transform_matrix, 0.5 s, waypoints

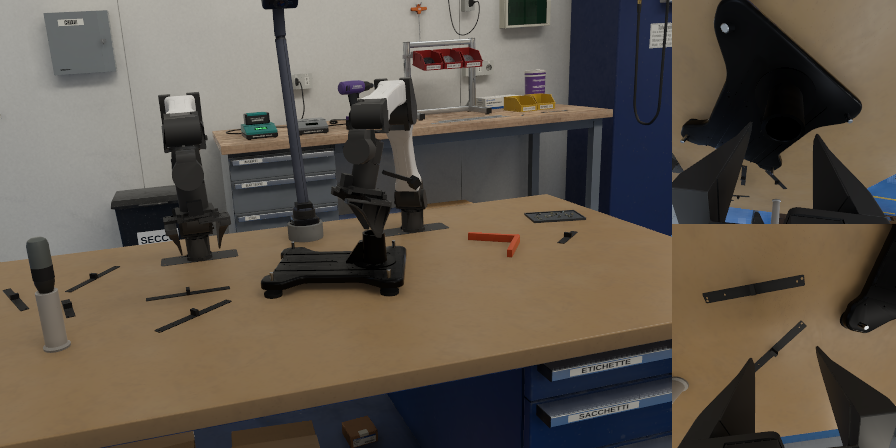R 399 -297 887, 2 4 -100, -5 100 4, 75. L 389 84 875, 2 -25 -97, 100 5 0, 75. Camera 1686 -300 1251, -94 22 -26, 24 97 -6
right matrix: -0.999 -0.047 0.022 0.399 -0.046 0.998 0.043 -0.297 -0.024 0.042 -0.999 0.887; gripper: 0.075
left matrix: -0.051 0.999 0.017 0.389 0.967 0.053 -0.251 0.084 -0.251 0.004 -0.968 0.875; gripper: 0.075

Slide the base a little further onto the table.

left matrix: -0.052 0.999 0.013 0.385 0.967 0.053 -0.249 0.087 -0.249 0.000 -0.969 0.845
